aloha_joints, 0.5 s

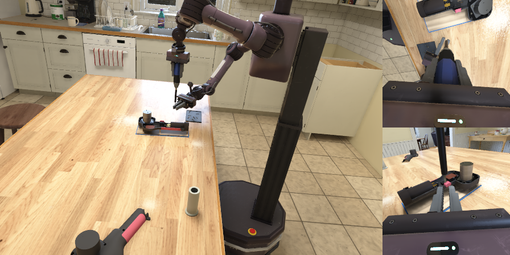R joints 54 25 -119 66 36 29 -111, 499 59 93, 26 96 -13, 97 -26 0, 10. L joints 111 22 -112 94 -71 18 76, 501 70 287, 1 -5 -100, 100 8 0, 32. Torso joints 803. Base. Camera -20 1324 725, 27 -83 -48, -93 -36 9
[1.930, 0.386, -1.963, 1.642, -1.244, 0.319, 1.326, 0.29, 0.937, 0.434, -2.073, 1.147, 0.627, 0.498, -1.932, 0.09, 0.803, 0.000, 0.000, 0.000]

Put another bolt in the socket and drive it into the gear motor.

[1.931, 0.405, -1.983, 1.599, -1.245, 0.331, 1.263, 0.00, 0.952, 0.491, -2.079, 1.205, 0.608, 0.498, -1.899, 0.09, 0.803, 0.000, 0.000, 0.000]
